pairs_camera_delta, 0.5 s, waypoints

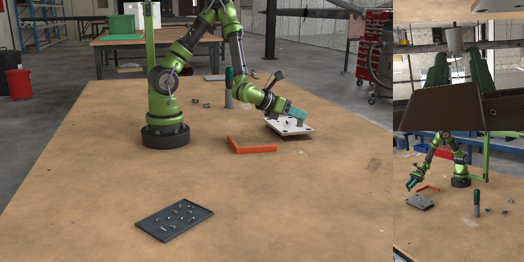R 335 -54 1205, 88 31 35, -31 -18 93, 29. Camera 1199, -2 -95 -32

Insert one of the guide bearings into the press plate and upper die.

position x=+39 y=-3 z=+41 rotation rx=+19.9 ry=+7.1 rz=+1.4 grip=-29
